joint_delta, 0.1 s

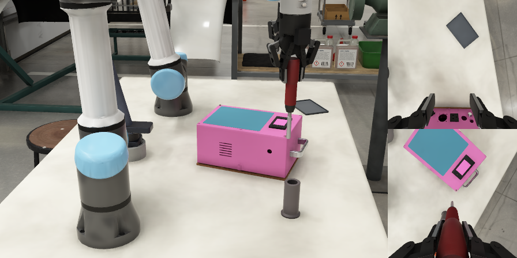R joints 16 -2 95 93 90 81, 481 -159 329, 0 0 -100, 91 42 0, 37. L joints -6 -11 109 98 90 69, 480 331 281, 0 0 -100, 97 -25 0, 60. Camera 427 -1422 690, -14 91 -38, 99 15 -2

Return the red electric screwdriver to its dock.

R443473540511503443491 L500500500500500500500
